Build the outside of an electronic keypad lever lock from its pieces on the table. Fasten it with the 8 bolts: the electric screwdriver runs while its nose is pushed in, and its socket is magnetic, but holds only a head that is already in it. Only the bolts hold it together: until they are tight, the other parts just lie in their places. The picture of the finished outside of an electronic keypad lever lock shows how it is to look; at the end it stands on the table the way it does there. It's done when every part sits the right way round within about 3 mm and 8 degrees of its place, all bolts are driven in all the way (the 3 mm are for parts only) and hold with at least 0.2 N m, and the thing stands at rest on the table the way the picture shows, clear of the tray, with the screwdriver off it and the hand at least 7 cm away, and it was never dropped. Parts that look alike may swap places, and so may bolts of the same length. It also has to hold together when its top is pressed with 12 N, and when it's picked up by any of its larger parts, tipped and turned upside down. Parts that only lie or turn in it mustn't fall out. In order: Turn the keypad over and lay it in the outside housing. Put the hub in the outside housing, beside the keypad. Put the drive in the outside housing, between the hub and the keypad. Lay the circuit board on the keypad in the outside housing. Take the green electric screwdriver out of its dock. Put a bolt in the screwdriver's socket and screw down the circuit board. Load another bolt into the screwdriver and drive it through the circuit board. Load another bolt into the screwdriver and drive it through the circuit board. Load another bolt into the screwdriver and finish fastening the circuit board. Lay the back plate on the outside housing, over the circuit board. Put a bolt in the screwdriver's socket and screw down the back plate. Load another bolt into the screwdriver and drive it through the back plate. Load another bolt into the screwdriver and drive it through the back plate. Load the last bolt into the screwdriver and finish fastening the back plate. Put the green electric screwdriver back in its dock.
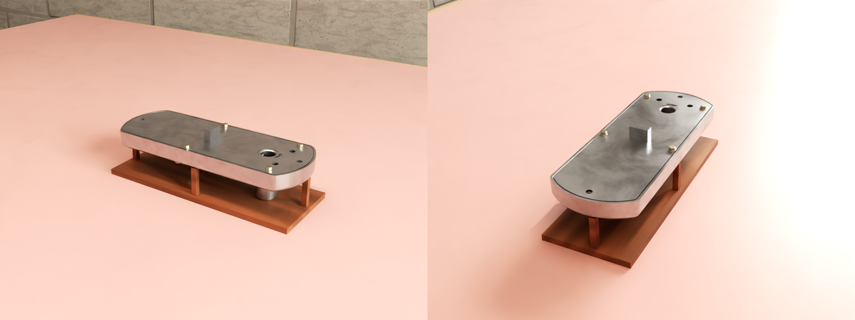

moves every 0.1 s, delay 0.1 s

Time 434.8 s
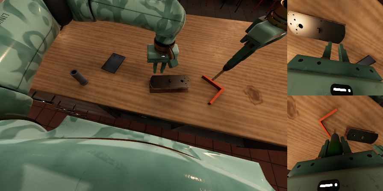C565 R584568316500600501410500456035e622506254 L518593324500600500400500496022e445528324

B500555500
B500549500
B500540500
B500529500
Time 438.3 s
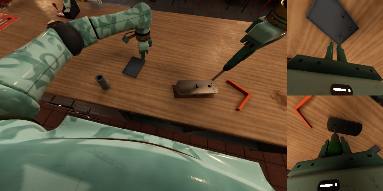C565 R584568315500600501410500456035e623506254 L499610362500600499489501599012e439551322

L498511505501506500500
L500509501
L500505500
hold
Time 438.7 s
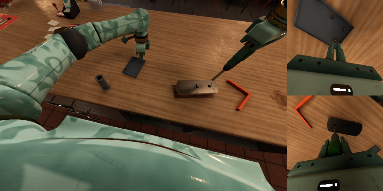C565 R584568315500600500410500456035e623506254 L497616366500600500505500600008e441554321

L500500499
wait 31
L499500500
L498500501
L497501502500500500503
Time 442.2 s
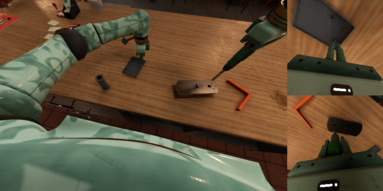C565 R584568315500600500410500456035e623506254 L497617366500600500505500600008e441555321

L497502502500501500503
L498502501500501500490
L499502500
L500502500
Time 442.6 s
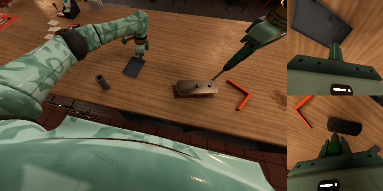C565 R584568315500600500410500456035e623506254 L496618367500600500506500600000e441555321

L500502500
L499501499
hold
L497501498
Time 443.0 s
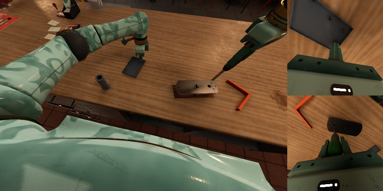C565 R584568316500600501410500456035e623506254 L496619367500600500506500600000e441556321

L496501497
L495501497
L495501496
L495501497
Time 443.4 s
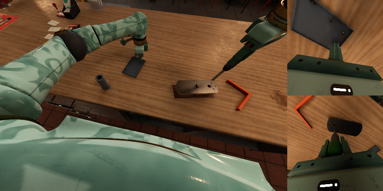C565 R584568316500600501410500456035e623506254 L494619367500600500506500600000e439556321

L496501498
L497500498
L498498498
L500496499500498500500
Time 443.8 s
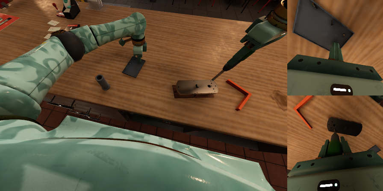C565 R584568315500600500410500456035e623506254 L493618366500600500506500600000e437556321

L504494499500494500500
L507494499500491500514
L508496499500490500509
L507498499500492500500
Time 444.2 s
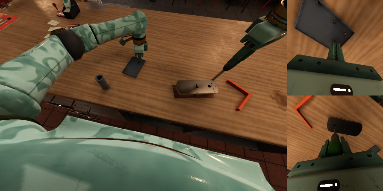C565 R584568315500600501410500456035e623506254 L494617365500600500497500600014e438555321

L503499499
hold
hold
hold
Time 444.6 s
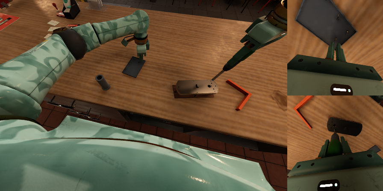C565 R584568315500600500410500456035e623506254 L496616365500600500490500600008e439554321

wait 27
L499500499501499500500
L499501499
L498502499500498500500
L497503499500497500500
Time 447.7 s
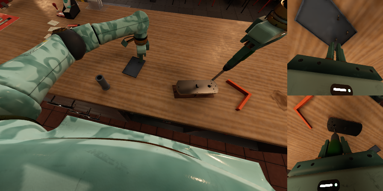C565 R584568315500600500410500456035e623506254 L496617365500600501490499599008e439555321

L498504499
L499505499500499500500
L499505500
L499504500
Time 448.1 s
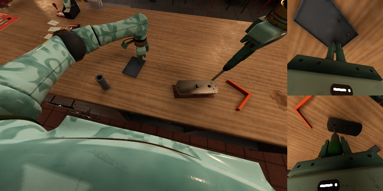C565 R584568315500600500410500456035e623506254 L495619365500600500486500599008e439556321

L500502499
L500501499
hold
L500500499500500500492
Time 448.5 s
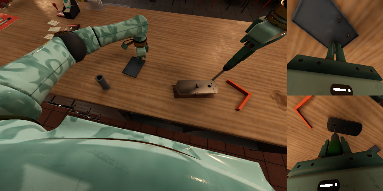C565 R584568316500600501410500456035e623506254 L495620365500600500486500599008e439556321

hold
hold
hold
hold
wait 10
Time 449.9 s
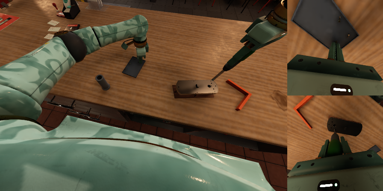C565 R584568315500600500410500456035e623506254 L495620365500600500486500599002e439556321

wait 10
L499499500
L499496500
L499490500
L500483499
L501480498502502501500
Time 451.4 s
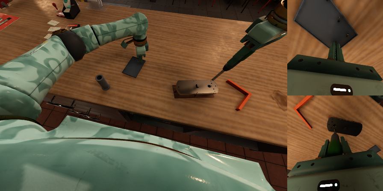C565 R584568315500600500410500456035e623506254 L495617365500600500486500599002e438555321

L504481496505505504500
L506484495509509507500
L509489493514514510500
R499497499 L512492492517517512500
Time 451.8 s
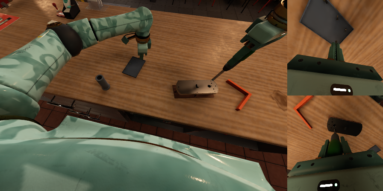C565 R584568315500600500410500456035e623506254 L497610364493599512497488599002e438551322

R499493500 L513494491518518514500
R494490502500497500500 L513494491519519514500
R485488507500492500500 L514494491520519514500
R474488513500486500500 L515494491520519514500
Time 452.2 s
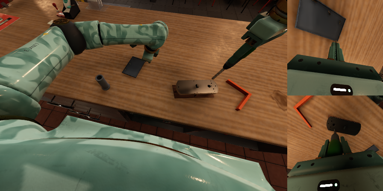C565 R583566316500600500411500454035e622505255 L502608360482590539526466591002e442550322

R464491518500480500500 L516493490519519514500
R459494521501477500500 L516493489519519514500
R455495522501475500500 L516493489520519514500
R455495522501475500500 L517492489520518514500
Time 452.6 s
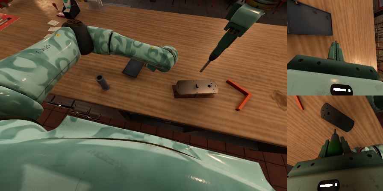C565 R566562325500600500431500428035e612503266 L510605355481566573562451561002e450550322

R454494522500475500500 L518492489519519514500
R455494521500475500500 L518492489519519514500
R455495522501475501500 L518492488519518514500
R456495522501476501500 L517492488518517513500e516498496
